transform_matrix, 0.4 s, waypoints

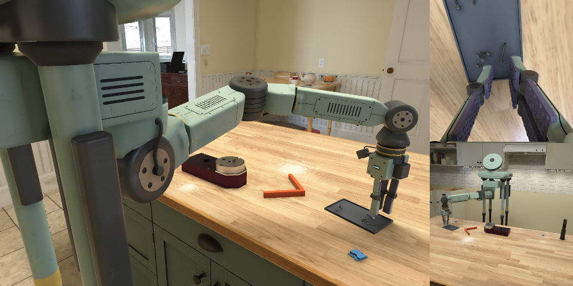R 796 -251 809, 0 0 -100, 94 -34 0, 22. Base. Camera -3 -406 1222, 69 65 -32, 68 -73 -1
matrix: 0.342 0.940 -0.001 0.796 0.940 -0.342 0.004 -0.251 0.003 -0.003 -1.000 0.809; gripper: 0.022
base: 0.000 0.000 0.000

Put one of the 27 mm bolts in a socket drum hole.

matrix: 0.371 0.929 -0.001 0.796 0.929 -0.371 -0.004 -0.249 -0.004 0.000 -1.000 0.791; gripper: 0.012
